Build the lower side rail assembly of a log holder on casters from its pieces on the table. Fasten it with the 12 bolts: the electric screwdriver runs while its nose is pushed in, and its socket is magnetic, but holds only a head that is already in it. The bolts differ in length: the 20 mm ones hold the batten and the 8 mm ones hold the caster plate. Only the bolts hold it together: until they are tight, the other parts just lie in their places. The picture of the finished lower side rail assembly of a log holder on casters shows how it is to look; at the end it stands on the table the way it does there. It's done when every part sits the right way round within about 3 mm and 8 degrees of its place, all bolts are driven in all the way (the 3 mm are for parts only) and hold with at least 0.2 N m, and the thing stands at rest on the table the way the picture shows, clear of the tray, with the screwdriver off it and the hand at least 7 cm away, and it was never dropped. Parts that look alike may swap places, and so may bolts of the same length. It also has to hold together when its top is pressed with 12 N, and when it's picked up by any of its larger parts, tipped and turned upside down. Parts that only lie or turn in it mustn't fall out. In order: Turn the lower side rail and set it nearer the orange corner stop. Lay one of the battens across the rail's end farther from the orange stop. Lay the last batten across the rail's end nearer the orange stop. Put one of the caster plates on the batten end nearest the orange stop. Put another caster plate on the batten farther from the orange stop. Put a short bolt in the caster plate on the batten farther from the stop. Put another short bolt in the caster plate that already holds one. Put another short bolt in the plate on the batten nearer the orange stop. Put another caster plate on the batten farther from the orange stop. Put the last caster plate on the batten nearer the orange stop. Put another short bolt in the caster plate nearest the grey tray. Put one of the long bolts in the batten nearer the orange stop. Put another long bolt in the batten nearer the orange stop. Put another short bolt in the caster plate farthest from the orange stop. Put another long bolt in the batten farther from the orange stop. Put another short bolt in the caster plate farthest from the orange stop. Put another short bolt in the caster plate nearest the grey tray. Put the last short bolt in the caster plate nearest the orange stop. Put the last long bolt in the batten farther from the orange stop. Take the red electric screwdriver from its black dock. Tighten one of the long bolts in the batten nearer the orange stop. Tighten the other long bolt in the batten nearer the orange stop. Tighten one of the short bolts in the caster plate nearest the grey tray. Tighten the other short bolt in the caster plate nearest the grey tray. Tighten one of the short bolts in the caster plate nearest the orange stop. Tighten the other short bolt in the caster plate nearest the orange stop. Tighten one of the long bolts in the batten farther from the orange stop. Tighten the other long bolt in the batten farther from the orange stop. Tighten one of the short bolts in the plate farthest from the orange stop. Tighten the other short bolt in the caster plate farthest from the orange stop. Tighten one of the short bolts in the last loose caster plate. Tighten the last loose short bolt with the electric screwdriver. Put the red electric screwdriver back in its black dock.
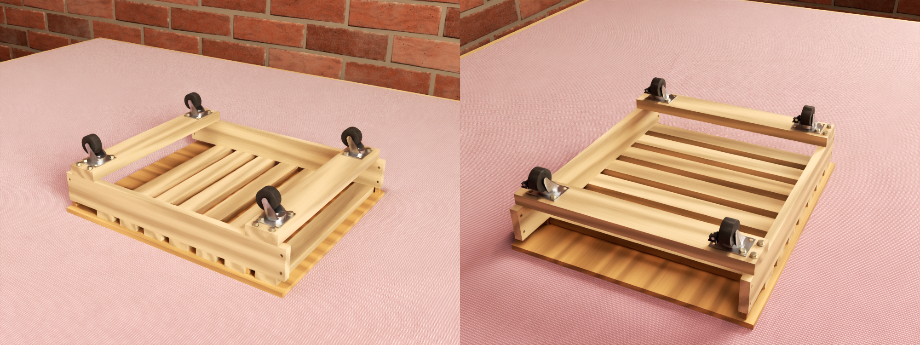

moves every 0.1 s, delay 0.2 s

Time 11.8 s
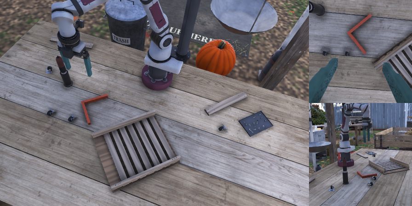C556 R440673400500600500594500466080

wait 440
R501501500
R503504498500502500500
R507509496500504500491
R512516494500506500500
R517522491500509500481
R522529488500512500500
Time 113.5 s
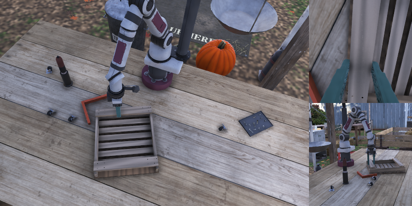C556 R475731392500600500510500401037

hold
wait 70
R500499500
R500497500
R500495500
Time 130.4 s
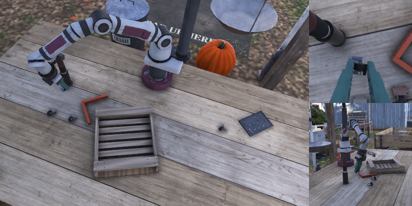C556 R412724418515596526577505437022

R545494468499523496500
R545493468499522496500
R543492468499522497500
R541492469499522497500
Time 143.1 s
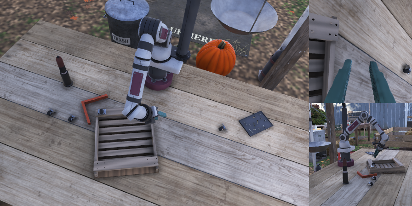C556 R526723382548578540582444511031

R549510494486471488500
R550509494486471488500
R550508494486471488500
R549508494485472488500
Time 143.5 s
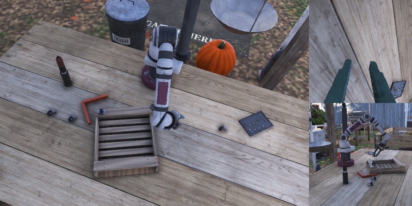C556 R548727380542578546556438555031

R549509494485472488500
R549509494485472488500
R549508495484472488500
R548508495484473488500
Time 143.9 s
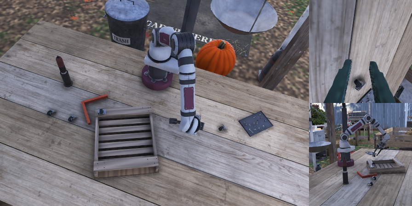C556 R569731379535581547514446583031

R544508495485475489500
R538507496487479490500
R530504497490484492500
R520502497493490495500
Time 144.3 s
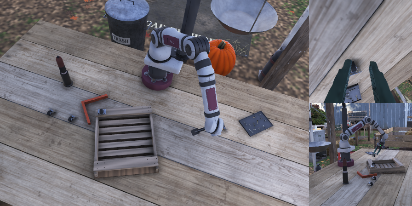C556 R589734378531585543471465589031

R512501498496495496500
R506500499498498498500
hold
R500500499
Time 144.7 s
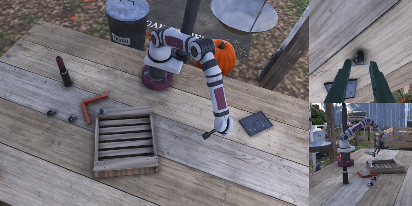C556 R596735377531586540457475587031

hold
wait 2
R500502501
R501506502
R503511503
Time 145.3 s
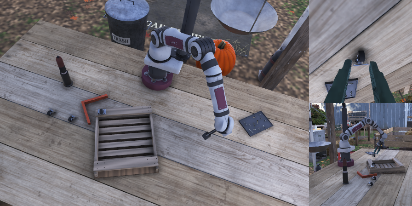C556 R597735377531586540457476587031

R505515505
R506515505
R504511504
R502506503
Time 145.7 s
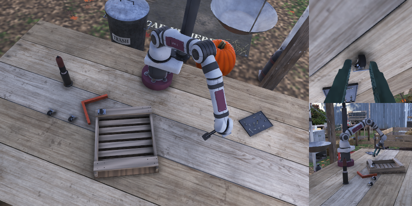C556 R598740379531586540457476587031

R501502501
hold
R500500500
R500500500500501500469
hold
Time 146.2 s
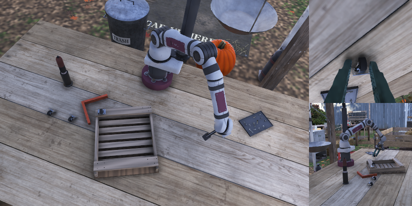C556 R599743380531586540457476587031

hold
hold
hold
hold
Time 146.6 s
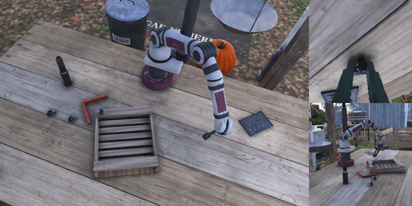C556 R599743380531586539457476587019

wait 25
R500499500
R500497500
R499494500501500500500
R496491501503502500500
R491489503506506500500
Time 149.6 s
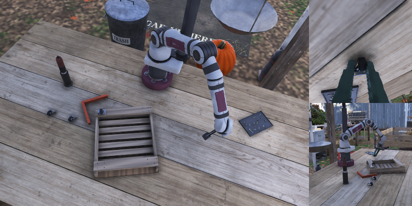C556 R599742380531586539457476587019

R484487505510510501500
R478486507514514502500
R471488509519518502500
R467490509522521502500
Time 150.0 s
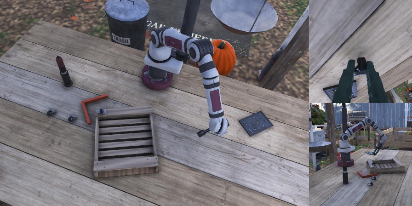C556 R594737381536582545468466588019

R465490510524522503500
R464490510525522503500
R465490510525523502500
R466490510524523502500
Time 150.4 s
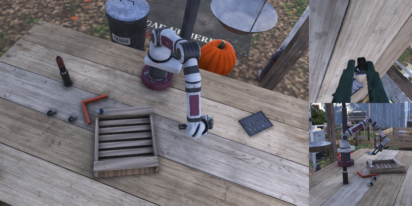C556 R579732385549567555498438578019

R466490509524523502500
R465489508525522502500
R463489508525522502500
R463490507525522502500
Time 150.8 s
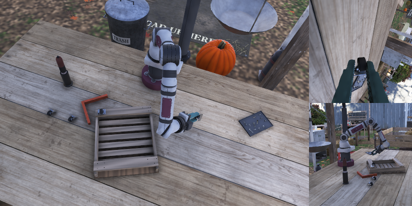C556 R564727388567549555524415547019

R464491507525522501500
R464491506525522500500
R464490505525522500500
R464490506524522501500
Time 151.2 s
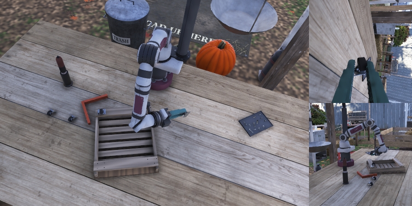C556 R548723390584533544535406503019

R463491505524522500500
R463491505525522499500
R462492505525522498500
R461493505525522497500
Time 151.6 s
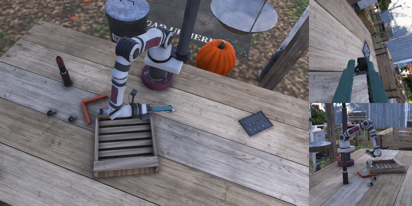C556 R531719392595522522529414458019

R461495505524522496500
R461497504524521494500
R462498503524521492500
R463499502524521490500
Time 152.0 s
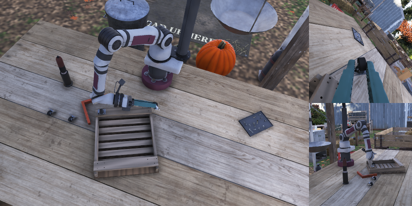C556 R514716393599514495506435424019

R463500502523520488500
R462501501522520486500
R462503501522520485500
R464505501520518486500
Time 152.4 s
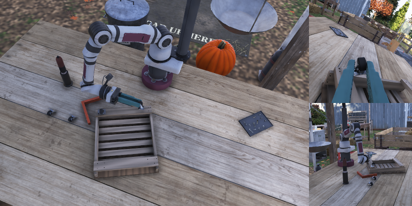C556 R498715394595506469472468410019

R468509501517516488500
R475512501513513490500
R483512501509509493500
R490510500506505496500
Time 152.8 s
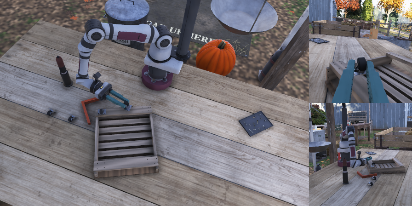C556 R483718394584501446446501416019

R496508499
R498505499
hold
hold
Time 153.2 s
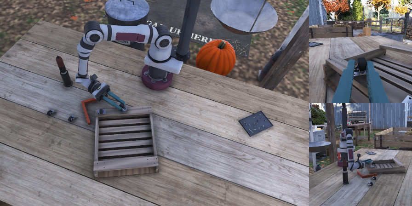C556 R479722394581501441442510419019

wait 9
R500501500500501499500
R500502499500502498500
R501503499501502498500
R501504499
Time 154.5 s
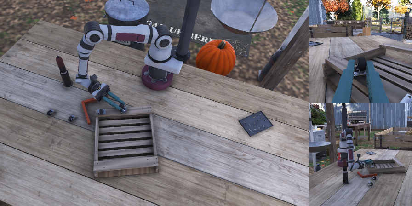C556 R479723394581500441441510420019

R500503500
R500502500
R500502500
hold
